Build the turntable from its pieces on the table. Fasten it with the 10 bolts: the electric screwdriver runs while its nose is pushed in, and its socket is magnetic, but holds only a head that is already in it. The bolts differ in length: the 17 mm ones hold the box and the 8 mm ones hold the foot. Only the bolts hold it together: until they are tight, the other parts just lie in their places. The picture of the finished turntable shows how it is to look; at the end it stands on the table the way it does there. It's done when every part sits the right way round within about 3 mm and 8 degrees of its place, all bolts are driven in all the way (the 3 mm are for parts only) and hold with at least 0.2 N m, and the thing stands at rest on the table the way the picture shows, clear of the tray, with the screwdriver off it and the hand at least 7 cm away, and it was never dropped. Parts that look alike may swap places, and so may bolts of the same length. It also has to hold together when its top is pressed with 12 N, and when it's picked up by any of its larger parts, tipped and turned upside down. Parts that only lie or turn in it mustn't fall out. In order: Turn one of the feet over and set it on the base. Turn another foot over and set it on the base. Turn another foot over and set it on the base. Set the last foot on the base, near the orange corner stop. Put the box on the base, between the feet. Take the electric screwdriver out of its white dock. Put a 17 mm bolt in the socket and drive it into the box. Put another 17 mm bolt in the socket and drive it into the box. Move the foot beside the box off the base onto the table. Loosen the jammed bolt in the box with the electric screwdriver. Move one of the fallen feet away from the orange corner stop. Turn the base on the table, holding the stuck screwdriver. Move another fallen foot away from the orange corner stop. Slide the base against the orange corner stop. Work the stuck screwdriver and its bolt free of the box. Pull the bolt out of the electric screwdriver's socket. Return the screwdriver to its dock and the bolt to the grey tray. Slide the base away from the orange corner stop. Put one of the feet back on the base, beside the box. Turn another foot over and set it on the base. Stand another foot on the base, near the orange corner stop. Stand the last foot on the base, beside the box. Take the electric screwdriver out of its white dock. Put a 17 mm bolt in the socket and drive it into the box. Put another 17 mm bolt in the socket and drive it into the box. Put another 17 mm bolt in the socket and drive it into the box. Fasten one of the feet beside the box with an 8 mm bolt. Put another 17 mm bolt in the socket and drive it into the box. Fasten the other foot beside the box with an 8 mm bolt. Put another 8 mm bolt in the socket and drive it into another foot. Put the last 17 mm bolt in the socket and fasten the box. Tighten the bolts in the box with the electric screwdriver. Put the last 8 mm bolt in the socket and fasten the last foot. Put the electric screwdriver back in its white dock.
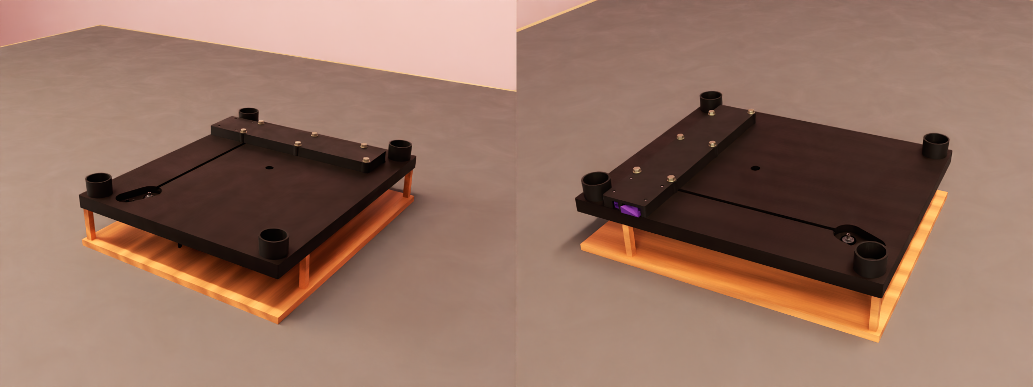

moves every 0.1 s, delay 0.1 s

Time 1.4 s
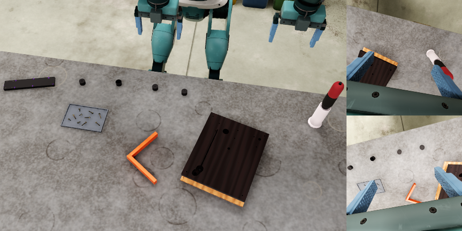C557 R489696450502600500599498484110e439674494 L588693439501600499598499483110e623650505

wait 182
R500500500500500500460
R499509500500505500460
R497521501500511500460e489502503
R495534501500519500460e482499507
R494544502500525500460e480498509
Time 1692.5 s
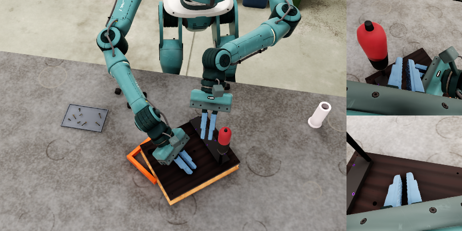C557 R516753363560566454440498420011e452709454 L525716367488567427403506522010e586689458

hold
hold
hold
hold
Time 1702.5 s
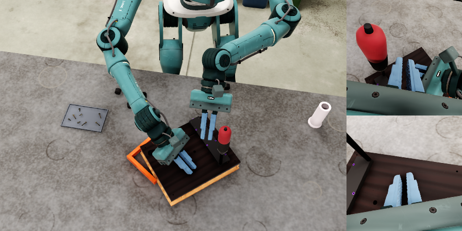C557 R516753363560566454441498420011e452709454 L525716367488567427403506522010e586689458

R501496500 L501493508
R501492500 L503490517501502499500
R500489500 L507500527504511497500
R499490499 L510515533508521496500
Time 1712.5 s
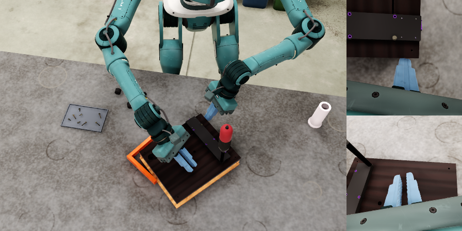C557 R517748363560566454441498420011e451707453 L530758411464592484458500591000e612708464

L492499502
hold
hold
hold
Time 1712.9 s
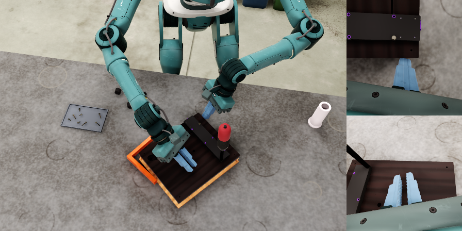C557 R516748363560566454441498420011e451707453 L528758412465592483457500590000e611708463

hold
hold
hold
hold
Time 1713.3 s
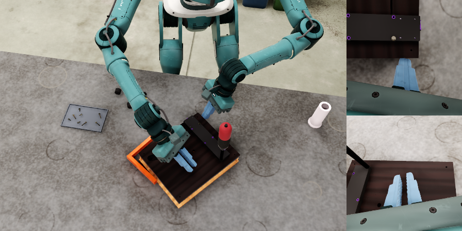C557 R516748363560566454441498420011e451707453 L528758412465592483457500590000e611708463

hold
hold
L498500499
hold
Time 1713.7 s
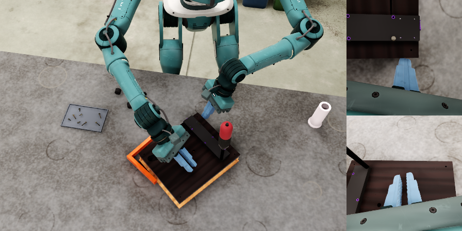C557 R516748363560566454441498420011e451707453 L528758412464592483457500590000e611708463

hold
hold
hold
hold
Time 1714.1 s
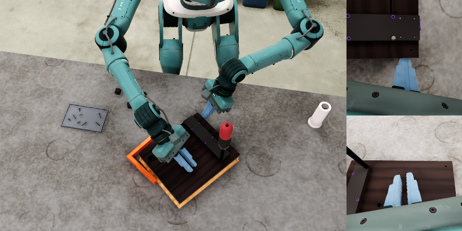C557 R516748363560566454441498420011e451707453 L528758412464592483457500590000e611708464

hold
hold
hold
hold
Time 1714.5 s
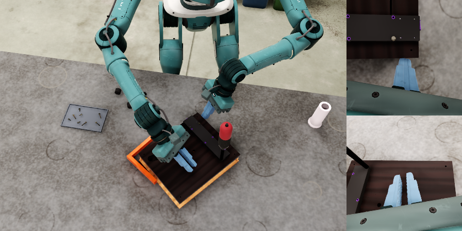C557 R516748363560566454441498420011e451707453 L528758412464592483457500590000e611708464

hold
hold
hold
hold
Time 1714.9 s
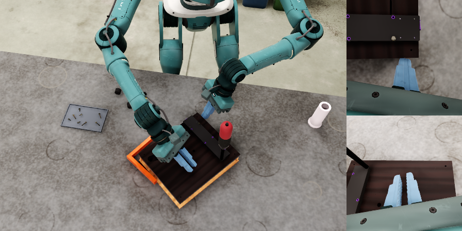C557 R516748363560566454441498420011e451707453 L528758412464592483457500590000e611708464

hold
hold
hold
hold
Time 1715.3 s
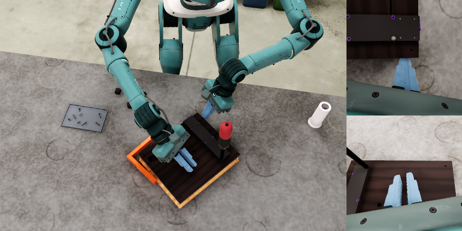C557 R516748363560566454441498420011e451707453 L528758412464592483457500590000e611708464

hold
hold
hold
hold
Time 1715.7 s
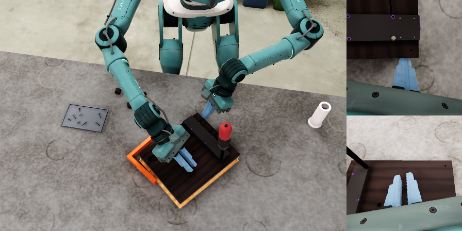C557 R516748363560566454441498420011e451707453 L528758412464592483457500590000e611708463

hold
hold
hold
hold
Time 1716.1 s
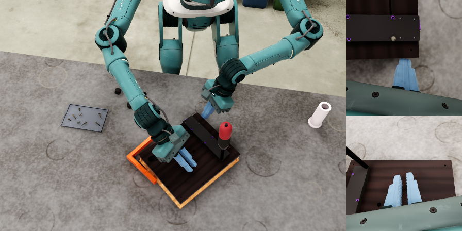C557 R516748363560566454441498420011e451707453 L528758412464592483457500590000e611708463

hold
hold
hold
hold
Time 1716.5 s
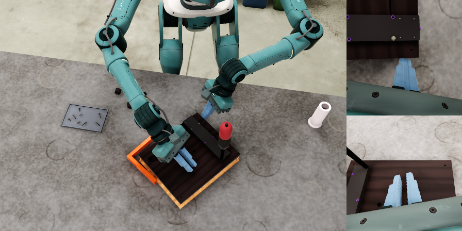C557 R516748363560566454441498420011e451707453 L528758412464592483457500590000e611708464

hold
hold
hold
hold
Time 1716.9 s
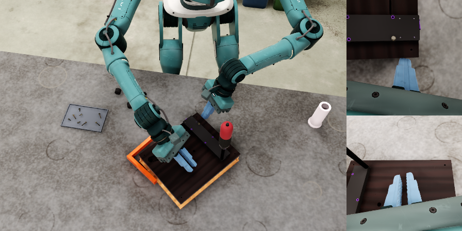C557 R516748363560566454441498420011e451707453 L528758412464592483457500590000e611708464

hold
hold
hold
hold
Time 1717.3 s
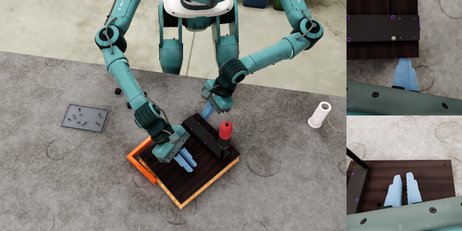C557 R516748363560566454441498420011e451707453 L528758412464592483457500590000e611708464

hold
hold
hold
hold
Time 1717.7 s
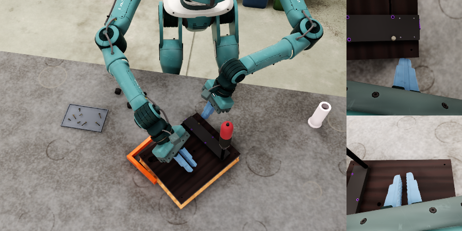C557 R516748363560566454441498420011e451707453 L528758412464592483457500590000e611708463

hold
hold
hold
hold
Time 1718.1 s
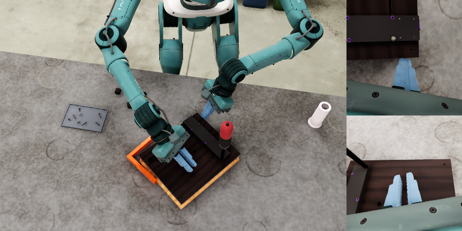C557 R516748363560566454441498420011e451707453 L527758412464592483457500590000e611708464

L499500500
L497500501500498500500
L495500502500497500500
L493500503500498501500
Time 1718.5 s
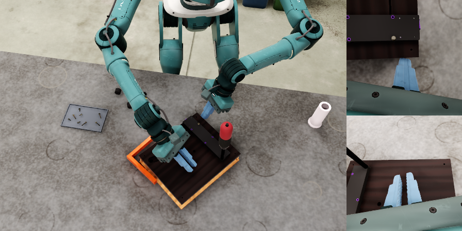C557 R517748363560566454441498420011e451707453 L527758412465592482455500589000e611708463

L492500503500498501500
L491500504500498501500
L491500504
L490500503500499501500
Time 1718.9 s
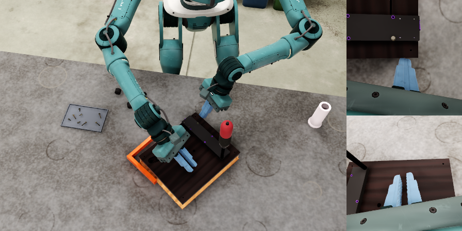C557 R517748363560566454441498420011e451707453 L526758413465592481451500587000e610708463

L490500503500498500500
L490500503499498501500
L491499502499498501500
L491499502500498501500
